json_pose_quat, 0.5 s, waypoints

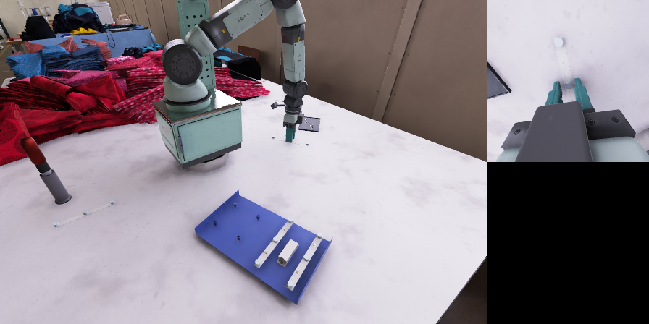R 107 369 20, 0 0 -100, 51 -86 0, 27. Camera 772 -308 553, -69 44 -58, 56 83 -3
{"arm": {"position": [0.107, 0.369, 0.020], "rotation": [0.002, -0.964, -0.265, 0.000], "gripper": 0.027}}

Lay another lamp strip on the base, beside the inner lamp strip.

{"arm": {"position": [0.107, 0.369, 0.014], "gripper": 0.021}}
